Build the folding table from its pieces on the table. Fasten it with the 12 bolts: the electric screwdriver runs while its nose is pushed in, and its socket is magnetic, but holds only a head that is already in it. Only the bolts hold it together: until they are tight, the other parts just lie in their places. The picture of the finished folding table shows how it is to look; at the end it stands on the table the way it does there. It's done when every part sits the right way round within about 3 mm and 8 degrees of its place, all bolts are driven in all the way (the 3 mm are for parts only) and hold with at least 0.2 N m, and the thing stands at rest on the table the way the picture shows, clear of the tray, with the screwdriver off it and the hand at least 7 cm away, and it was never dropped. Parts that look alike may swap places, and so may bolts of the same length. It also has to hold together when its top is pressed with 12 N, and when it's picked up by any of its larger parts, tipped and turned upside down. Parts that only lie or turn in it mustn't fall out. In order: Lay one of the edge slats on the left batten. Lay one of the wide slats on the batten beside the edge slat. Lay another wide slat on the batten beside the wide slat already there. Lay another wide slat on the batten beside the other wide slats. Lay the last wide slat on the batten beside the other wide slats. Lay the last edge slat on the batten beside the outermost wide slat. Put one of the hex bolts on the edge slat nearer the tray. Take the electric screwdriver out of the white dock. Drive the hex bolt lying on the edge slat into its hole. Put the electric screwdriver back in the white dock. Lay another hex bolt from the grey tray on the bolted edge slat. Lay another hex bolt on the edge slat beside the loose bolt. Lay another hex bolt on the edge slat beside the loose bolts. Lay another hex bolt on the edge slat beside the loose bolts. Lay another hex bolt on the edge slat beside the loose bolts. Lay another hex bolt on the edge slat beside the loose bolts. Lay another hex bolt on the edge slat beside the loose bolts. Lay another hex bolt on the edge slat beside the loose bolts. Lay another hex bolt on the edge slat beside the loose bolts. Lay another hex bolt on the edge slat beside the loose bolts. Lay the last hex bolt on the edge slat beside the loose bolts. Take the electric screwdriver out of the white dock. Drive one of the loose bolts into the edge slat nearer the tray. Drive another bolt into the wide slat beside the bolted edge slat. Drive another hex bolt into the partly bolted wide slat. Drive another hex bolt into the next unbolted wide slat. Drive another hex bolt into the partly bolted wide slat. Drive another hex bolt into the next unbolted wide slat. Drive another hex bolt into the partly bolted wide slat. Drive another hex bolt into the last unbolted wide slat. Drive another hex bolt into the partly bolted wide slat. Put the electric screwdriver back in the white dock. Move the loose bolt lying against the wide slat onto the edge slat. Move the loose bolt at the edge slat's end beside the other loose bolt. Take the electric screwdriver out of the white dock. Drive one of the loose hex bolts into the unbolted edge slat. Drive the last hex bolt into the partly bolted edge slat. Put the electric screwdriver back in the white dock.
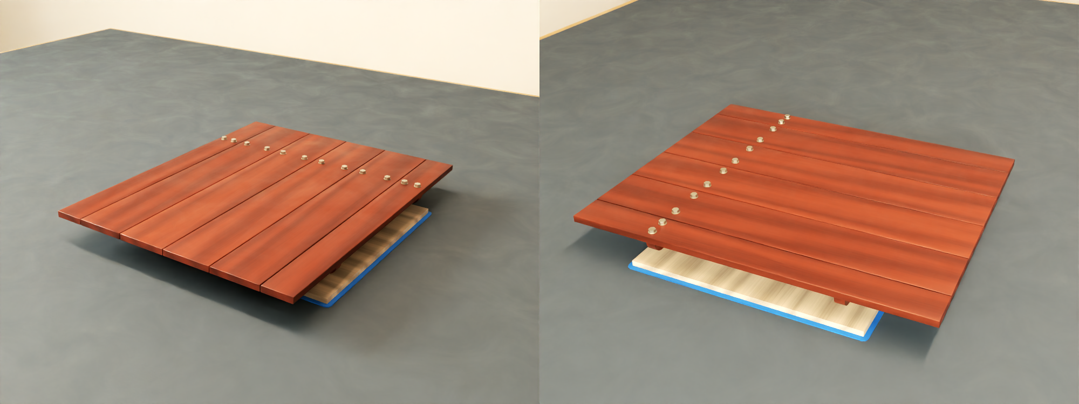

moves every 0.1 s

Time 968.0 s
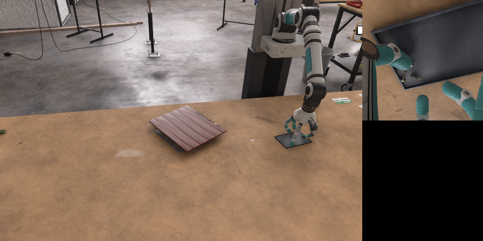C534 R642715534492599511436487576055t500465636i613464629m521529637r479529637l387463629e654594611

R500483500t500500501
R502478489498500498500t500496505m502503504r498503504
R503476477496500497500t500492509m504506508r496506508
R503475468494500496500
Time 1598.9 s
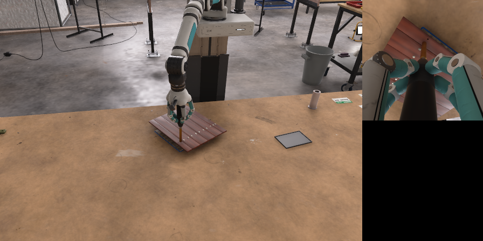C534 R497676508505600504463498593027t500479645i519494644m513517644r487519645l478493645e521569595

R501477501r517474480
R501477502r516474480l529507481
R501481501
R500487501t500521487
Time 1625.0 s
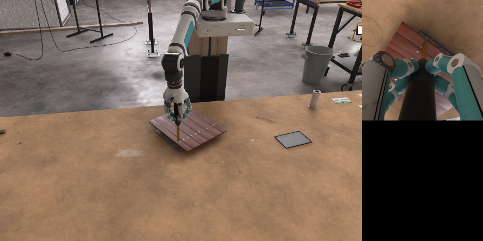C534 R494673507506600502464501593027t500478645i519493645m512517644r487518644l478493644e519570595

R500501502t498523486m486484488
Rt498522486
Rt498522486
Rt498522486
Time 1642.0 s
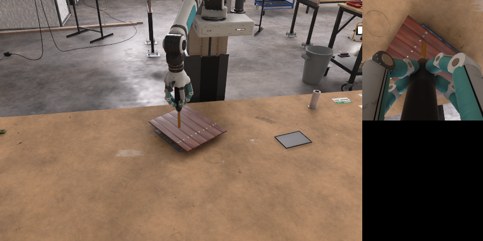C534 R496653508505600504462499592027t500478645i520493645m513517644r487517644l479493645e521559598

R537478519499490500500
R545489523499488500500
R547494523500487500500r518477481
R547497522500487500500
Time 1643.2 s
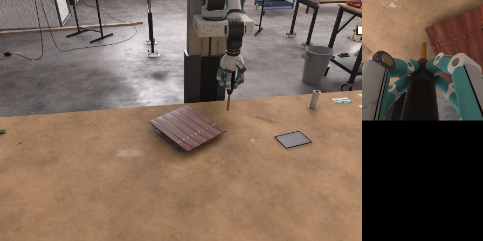C534 R556649536502600503419500558027t500478645i520493645m513517644r487517644l479493645e549525614

R547498524500487500500
R546497523500487500500
R545497523500487499500
R545498524500487499500
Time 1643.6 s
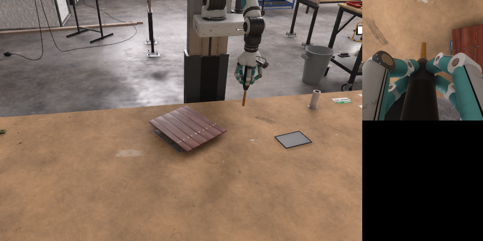C534 R576649546501600503409500541027t500478645i520493645m513517644r487517644l479493645e558521620

R546499525500487500500
R545498523500487500500
R544497522500487499500r517477481l529509480
R544497521500487499500
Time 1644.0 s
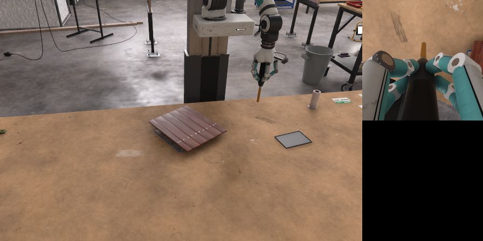C534 R596649555500600503403499523027t500478645i520493645m513517644r487517644l479493645e566519624

R545498522500488500500
R545499523500488500500
R546498524500487499500
R546498523500487499500m482478481
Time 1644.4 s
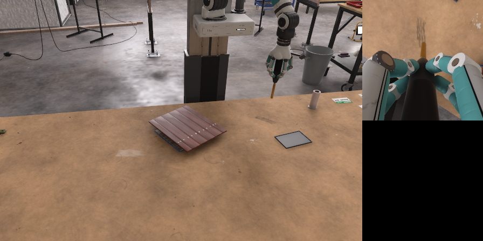C534 R616649565499600503400499504027t500478645i520493645m513517644r487517644l479493645e575519629

R546498523501487500500
R546498523501487500500
R546498524500487499500
R545498524500487499500
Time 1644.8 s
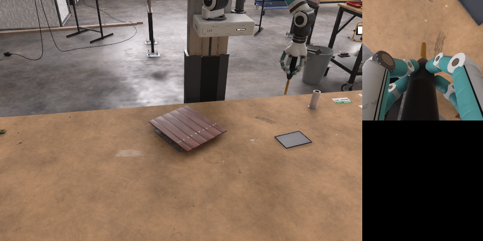C534 R636649575498600503401499485027t500478645i520493645m513517644r487517644l479493645e584521632

R545497523500487499500
R545497522500487500500t499521487
R545498523501488500500t499521487
R545498523501488499500t499521487
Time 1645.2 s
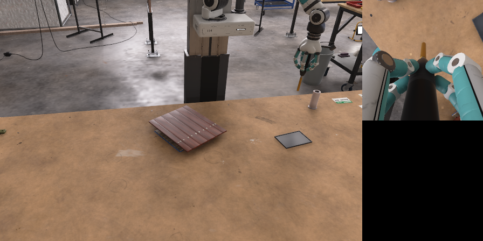C534 R656649585497600503406499466027t500478645i520493645m513517644r487517644l479493645e594525636

R546497523500487499500t499521487i472507481
R546497523500487500500t499521487r518477481
R545497523500487500500t499521487
R543498522501488499500t499521487
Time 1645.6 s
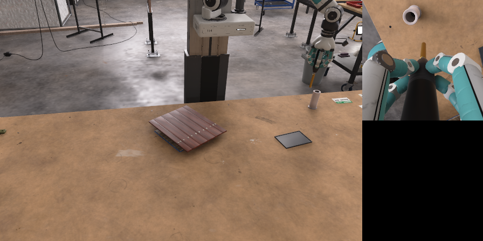C534 R675649594496600503414498449027t500478645i520493645m513517644r487517644l479493645e603531640

R540499520501489499500t499521487
R531500516500491500500t499521487
R521499512500493500500t499521487
R510498506t499521487
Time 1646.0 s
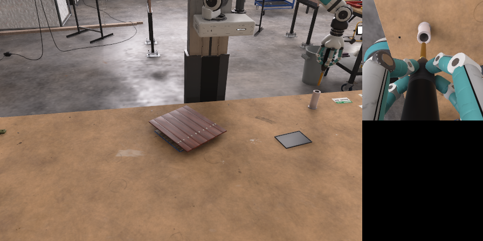C534 R688649600496600503421499439027t500478645i520493645m513517644r487517644l479493645e611538642

Rt499521487
Rt499521487
R498498501500500499500t499521487
Rt499521487
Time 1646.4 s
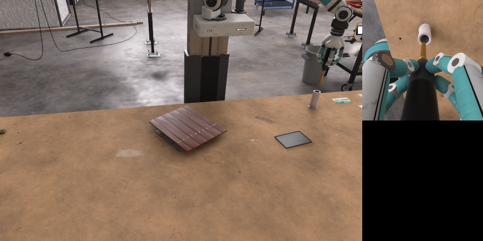C534 R688649600497600503421499439027t500478645i520493645m513517644r487517644l479493645e611538642

Rt499521487
Rt499521487
Rt499521487
Rt499521487
Rt499521487
Rt499521487
R499498501t499521487
R498504500t499521487
R498512499t499521487
R498520499t499521487
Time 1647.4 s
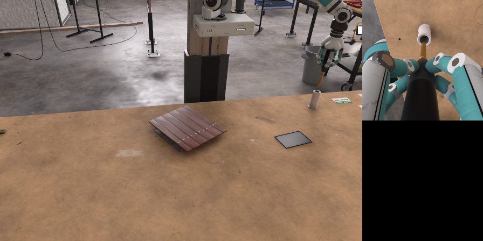C534 R688652600497600503421499439027t500478645i520493645m513517644r487517644l479493645e612540641

R499524499t499521487
R499526500t499521487
R498525501t499521487
R498525501t499521487i472508481
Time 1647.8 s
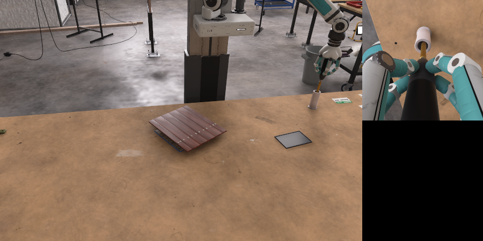C534 R688664599496600503421499439027t500478645i520493645m513517644r487517644l479493645e615546640

R498524501t499521487
R499525501t499521487
R499524501t499521487r518478481
R499521501t499521487
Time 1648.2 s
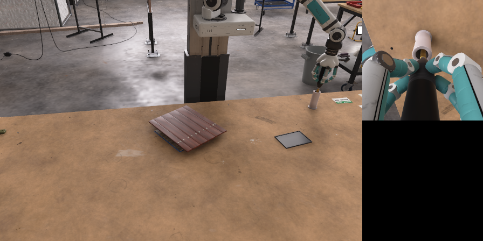C534 R688675599496600503421499439027t500478645i520493645m513517644r487517644l479493645e617553638

R499515501t499521487
R499507501t499521487
Rt499521487
Rt499521487
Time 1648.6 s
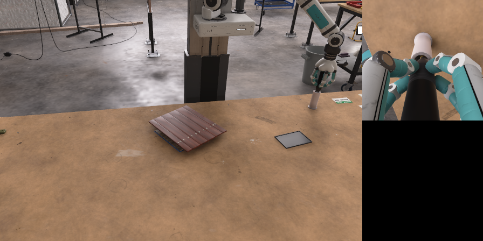C534 R688680599497600503421499439027t500478645i520493645m513517644r487517644l479493645e618556637

Rt499521487
Rt499521487
Rt499521487
R499500500t499521487
R499503501t499521487
R498505501t499521487
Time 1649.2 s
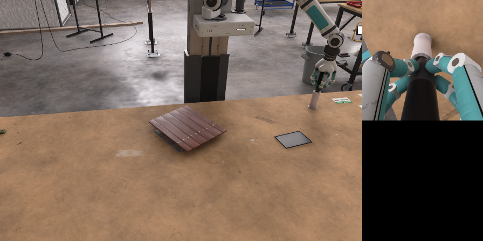C534 R688681599497600503421499439027t500478645i520493645m513517644r487517644l479493645e619556637

R498504501t499521487
R499503501t499521487
R499504501t499521487
R499504501t499521487
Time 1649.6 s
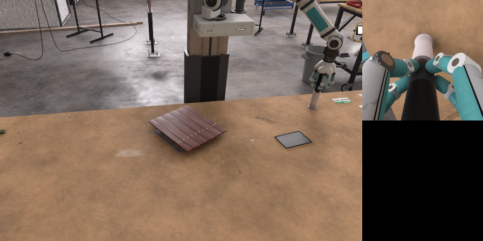C534 R688684600497600504421499439027t500478645i520493645m513517644r487517644l479493645e619558637

R499502500t499521487
R499498500t499521487
Rt499521487
Rt499521487
Rt499521487
Rt499521487
Rt499521487
Rt499521487
R499499499t499515492i480506488m486484488r514484488l521507487
Rt500505498i494502497m496495497r504495497l507502497
Rt500499500i501500500m501500500r500500501l500500501
Rr500501500l500500499
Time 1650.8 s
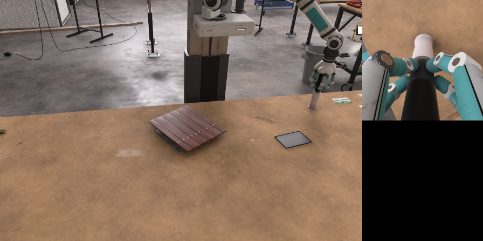C534 R688683600497600504421499439030t500476645i522493645m514518645r485518645l477492646e619558637

Rt500500499m500500499l500500499
Rt500500499i500500499m500501499r500500499l500500499
Rt500498500i503499500m502503500r499502500l498500500
Rt500492500i510497500m505507501r496507500l493498500
Rt500486501i513496501m507510502r493513501l487496501
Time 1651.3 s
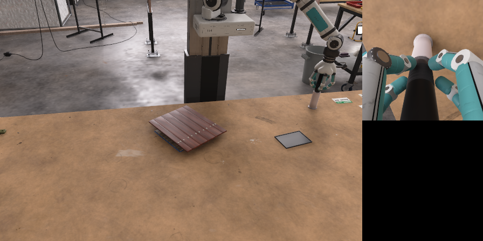C534 R688684599497600503421499439041t500470645i527491645m517523645r483523645l472491645e619558637

Ri512497501m507510501r493511501l488496501
Rt500494501i507498501m505507501r496506501l493498501
hold
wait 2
R499499501t500498500i503499500m501502500r498502500l498499500
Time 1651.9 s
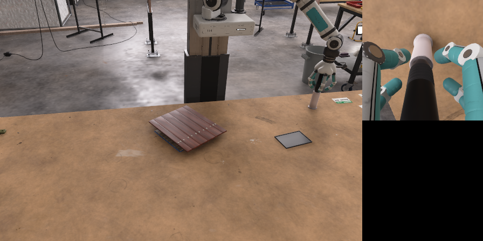C534 R688684599497600503421499439061t500461646i536488646m523531646r477531646l463488646e619558637

R499496501
R499492501t500498500
R499489501l499500500
R499485501
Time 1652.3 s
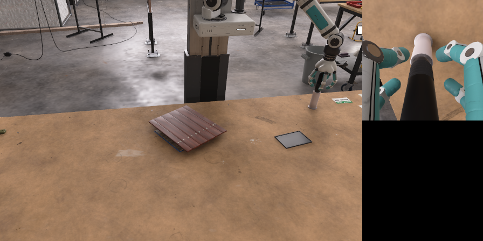C534 R688681600497600503421499439065t500459646i539487646m524533646r476533646l461487646e619556637

R498477501
R498469501
R499459500
R499454500
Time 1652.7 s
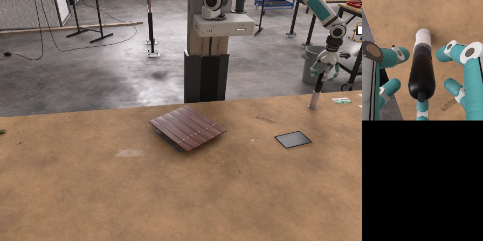C534 R688667599497600503421499439065t500459646i539487646m524533646r476533646l461487646e616549639

R498454499
R497460500
R498470500
R500479501
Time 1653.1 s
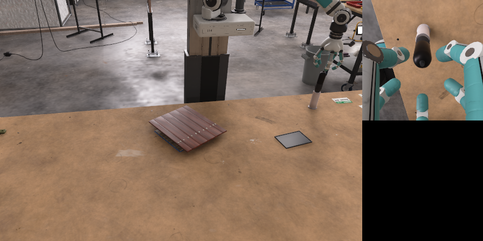C534 R687652599497600503421500439065t500459646i539487646m524533646r476533646l461487646e612540641

R500489501
hold
hold
hold
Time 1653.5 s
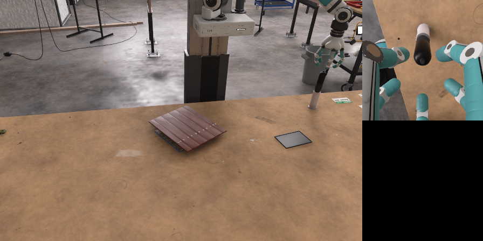C534 R688650599497600503421499439065t500459646i539487646m524533646r476533646l461487646e611539641

hold
hold
hold
hold
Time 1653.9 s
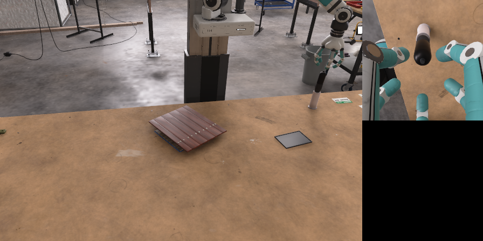C534 R688650599497600503421499439065t500459646i539487646m524533646r476533646l461487646e611539641

done
